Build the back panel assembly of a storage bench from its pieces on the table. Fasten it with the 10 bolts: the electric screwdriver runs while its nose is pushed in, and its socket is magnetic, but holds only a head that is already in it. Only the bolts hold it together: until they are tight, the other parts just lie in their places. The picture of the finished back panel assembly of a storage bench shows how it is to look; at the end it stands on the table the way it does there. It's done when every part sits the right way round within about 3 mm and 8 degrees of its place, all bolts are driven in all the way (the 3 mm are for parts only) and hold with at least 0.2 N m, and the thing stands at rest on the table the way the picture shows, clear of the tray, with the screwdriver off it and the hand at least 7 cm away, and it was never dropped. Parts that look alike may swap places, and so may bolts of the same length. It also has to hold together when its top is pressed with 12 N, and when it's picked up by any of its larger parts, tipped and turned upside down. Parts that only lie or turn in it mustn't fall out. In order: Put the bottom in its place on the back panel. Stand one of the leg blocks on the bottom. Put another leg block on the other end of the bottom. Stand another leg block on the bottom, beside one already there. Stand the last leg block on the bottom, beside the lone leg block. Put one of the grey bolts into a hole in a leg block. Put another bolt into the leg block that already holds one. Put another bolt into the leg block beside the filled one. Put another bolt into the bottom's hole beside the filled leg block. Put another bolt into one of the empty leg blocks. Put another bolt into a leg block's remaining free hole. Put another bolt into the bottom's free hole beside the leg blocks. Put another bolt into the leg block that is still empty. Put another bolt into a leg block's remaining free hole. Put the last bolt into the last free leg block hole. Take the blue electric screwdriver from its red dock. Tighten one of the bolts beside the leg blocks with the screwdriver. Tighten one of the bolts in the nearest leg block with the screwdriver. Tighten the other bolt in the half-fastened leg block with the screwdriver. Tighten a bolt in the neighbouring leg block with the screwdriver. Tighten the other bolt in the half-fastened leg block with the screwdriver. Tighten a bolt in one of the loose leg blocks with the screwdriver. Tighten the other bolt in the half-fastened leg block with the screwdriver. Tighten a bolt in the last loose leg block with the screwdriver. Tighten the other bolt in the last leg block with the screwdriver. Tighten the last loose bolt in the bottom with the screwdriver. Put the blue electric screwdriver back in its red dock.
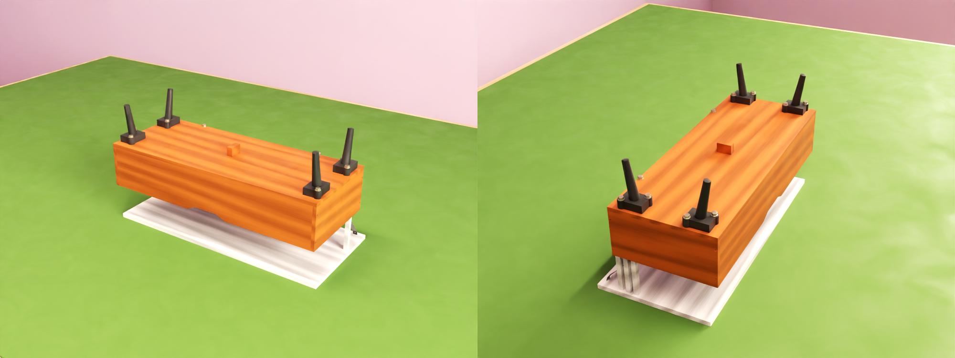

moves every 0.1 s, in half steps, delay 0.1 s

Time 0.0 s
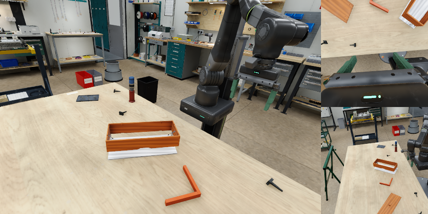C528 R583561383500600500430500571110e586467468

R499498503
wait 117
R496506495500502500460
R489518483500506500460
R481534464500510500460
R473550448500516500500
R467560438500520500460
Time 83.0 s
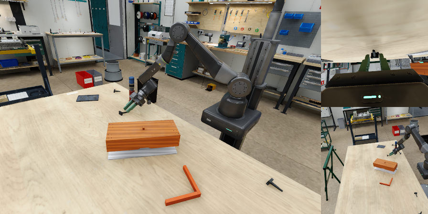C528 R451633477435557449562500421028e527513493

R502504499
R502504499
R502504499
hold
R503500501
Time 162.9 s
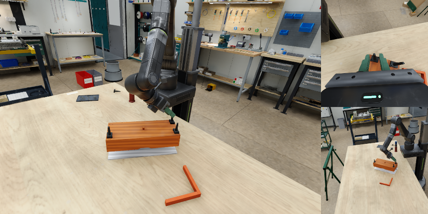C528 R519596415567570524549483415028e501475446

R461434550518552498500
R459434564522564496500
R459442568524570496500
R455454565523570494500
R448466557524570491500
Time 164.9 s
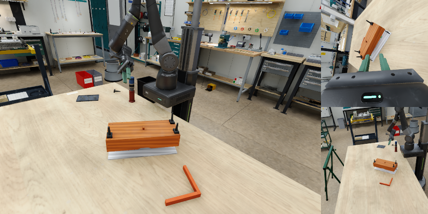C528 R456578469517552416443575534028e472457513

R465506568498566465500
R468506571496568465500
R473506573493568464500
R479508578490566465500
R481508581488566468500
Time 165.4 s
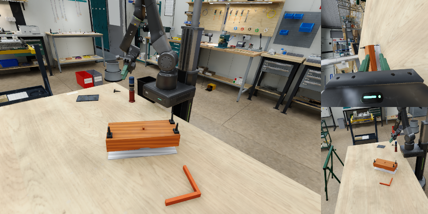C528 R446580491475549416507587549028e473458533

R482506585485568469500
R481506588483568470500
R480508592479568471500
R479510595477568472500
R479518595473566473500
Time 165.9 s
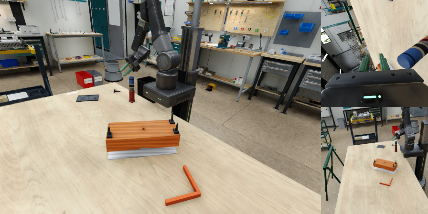C528 R440583516441548435554583512028e479460549

R479528590469564473500
R479540588466562470500
R479552582461558469500
R476568575458554471500
R475580566456550471500
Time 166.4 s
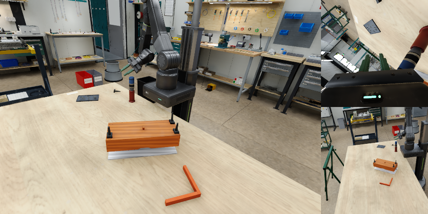C528 R435591539425550458565562457028e478467565

R474590558456546473500
R474594552459544474500
R475594549462542478500
R477586542467538480500
R481572535473532484500
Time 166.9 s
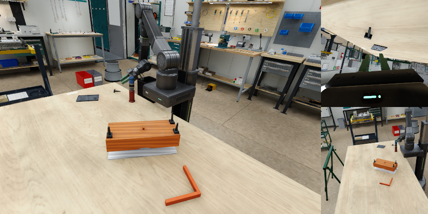C528 R428616555422554470547520414028e467491587

R485552524481524488500
R493532515488516491500
R495514508494508496500
R499504503
hold
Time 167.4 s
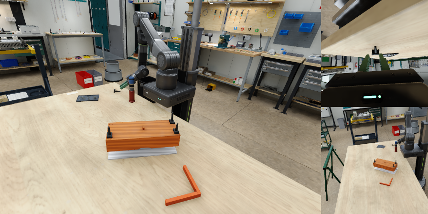C528 R424629562422557476530500405028e462502594

hold
hold
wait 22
R493506492
R483518483500502500500
R483524483
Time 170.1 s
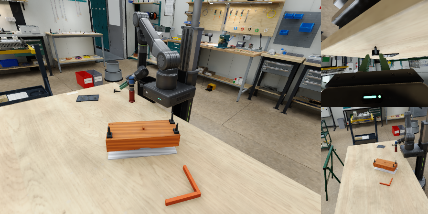C528 R423630561422558476530500404028e462503593

R491522488
R499516496
R501510497
R501506497
R501504497
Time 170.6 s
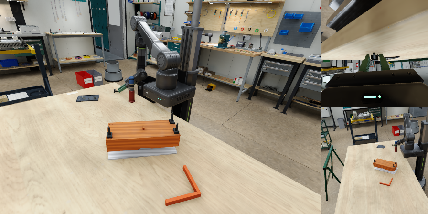C528 R421635559422558476529500404028e457509595

R500504500
R500504500
R501504497
hold
R499504498500500500472
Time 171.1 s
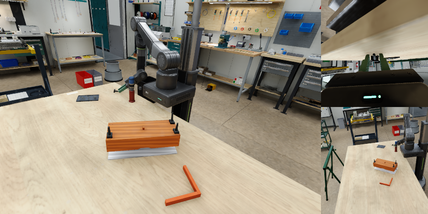C528 R421635559421557476529500404028e457510595

hold
hold
hold
R499504498
hold
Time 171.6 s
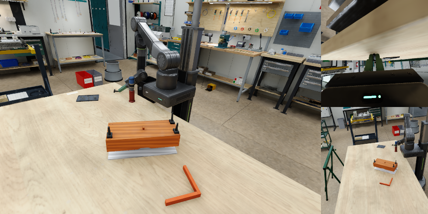C528 R422635560421557476529500404007e458511595

hold
hold
hold
R499504498
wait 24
R499496496502500499500
R500474494504496501500
R503444484511486507500
R503418467525470516500
R503404454535458526500
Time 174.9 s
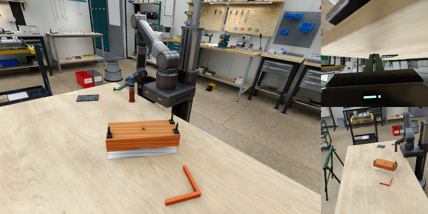C528 R422627557421556474536507407007e460500590

R505398449541450532500
R507396449545448535500
R507398449545448537500
R506404447543448538500
R507416444543448538500
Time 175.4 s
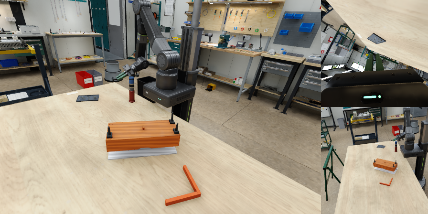C528 R423602545421546459561551439007e466480575

R509426437541448538500
R509436431540446539500
R511448426537442538500
R514460421533440537500
R516470415528438537500
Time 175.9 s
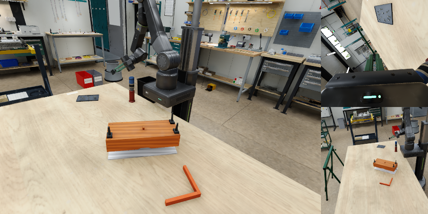C528 R426582526435539435549587503007e472464552

R519482410524436536500
R519492406519434534500
R521500405516432532500
R522500407513432536500
R525500410511432536500
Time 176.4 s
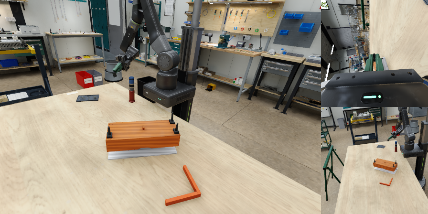C528 R430578504466538414509592537007e466464541

R524500413507432536500
R523500415505432537500
R521500418501434538500
R522498420499434539500
R522500424497434537500
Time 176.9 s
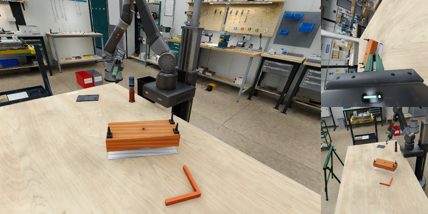C528 R437579478515540410448581527007e456466519

R522498426493434539500
R522498424490434538500
R521500422488434536500
R521500422485434535500
R518500426483434536500
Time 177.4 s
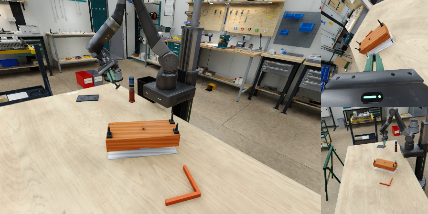C528 R441578458550545426421559483007e455468502

R518502426481434535500
R517504424478434533500
R516504422477434532500
R516504420475434530500
R516506415474434528500
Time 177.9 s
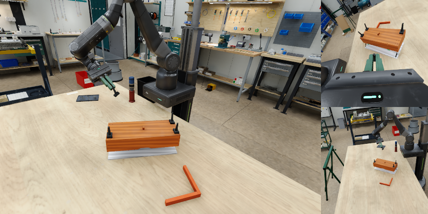C528 R446579437572554457437526427007e457472481

R518510415473434525500
R516516414472434523500
R511524413473432520500
R508530416475436520500
R506534428478446514500
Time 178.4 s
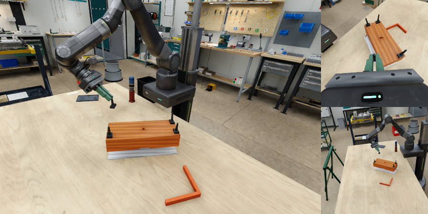C528 R449583413575565491493494400007e462482459

R505536449483462511500
R504542475491482505500
R502538495
R499524503
R499510503
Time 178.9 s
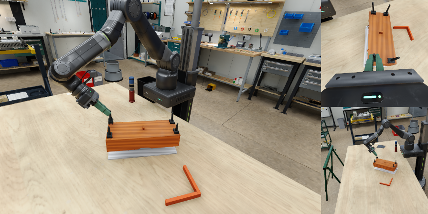C528 R451594401570571505524482405007e463493446

R499506503
R501506502
R501502502
hold
hold
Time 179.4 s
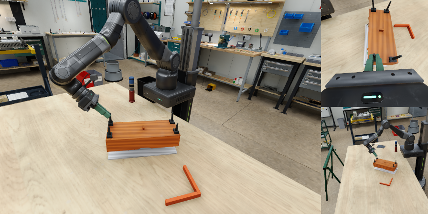C528 R450596401570571504524483404007e462493446

hold
hold
hold
hold
hold
hold
R501498502500498500500
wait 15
R501502502
R501506504
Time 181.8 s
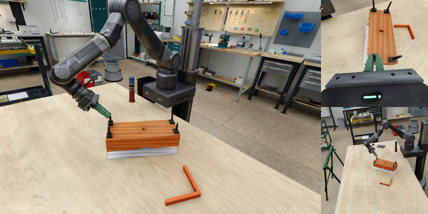C528 R450596401570571505524483405007e462494446

R502506506
R501506504
R501504502
R503504501
R503504501
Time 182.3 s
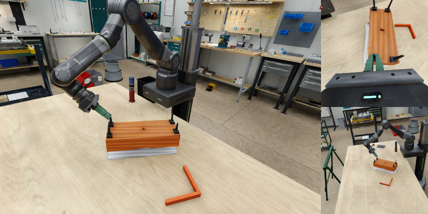C528 R450598402570571505524483405007e462494446

R501504504
R501504504
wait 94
R503502501500500500521
hold
hold
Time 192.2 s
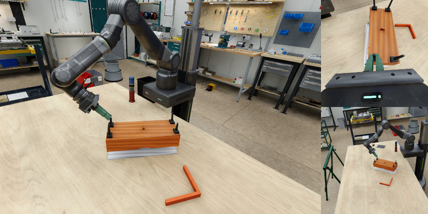C528 R450598402571571505524482405007e462495445

hold
hold
R501500502
hold
R492480503501502502500
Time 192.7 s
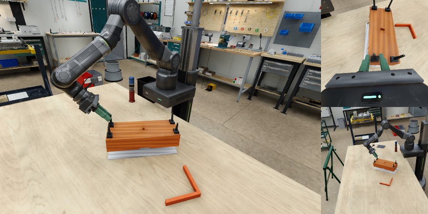C528 R450599402570571505524482405028e462495445

R481458505503504501500
R468450522518520502500
R458454543535542502485
R456468554545554501500
R459482557549556501500
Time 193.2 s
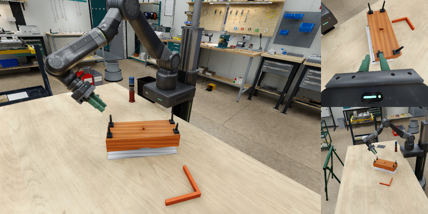C528 R441588409570571502497505400028e459489453

R460500555552556498500
R460512555554556495500
R461524557554556495500
R463532558554554495500
R463534556556554495500
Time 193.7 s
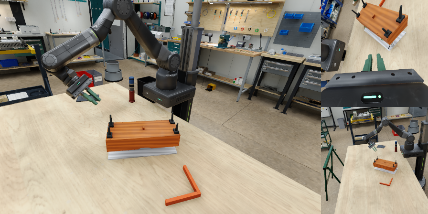C528 R431592423573569499454547425013e452490459

R460534553555554493500
R460534553555554493500
R461534552555554493500
R462534554555552493500
R460536555557552492500
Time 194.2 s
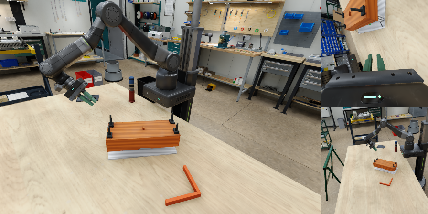C528 R420601437576565495435575488013e440498465

R458536555557552492500
R458536555557554492500
R458536555557554492500
R458536555555552493500
R458538555555552493500
